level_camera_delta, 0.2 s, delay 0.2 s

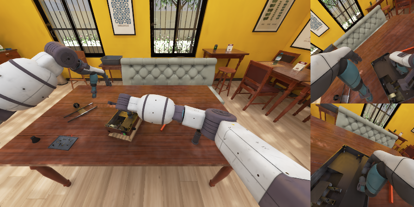R -163 545 559, -10 99 7, 31 -3 95, 3, tips 26 41 134, 27 72 136, 9 56 79. L -330 325 562, 0 100 0, -26 0 -97, 119, tips 21 14 152, 30 -130 154, 6 -130 154. Base. Head 0 38. Camera 659, 0 62 79, 100 0 0

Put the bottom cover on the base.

R500504500500500500503t500498500i500502500m500500500 L500500500 B500500500 E499501
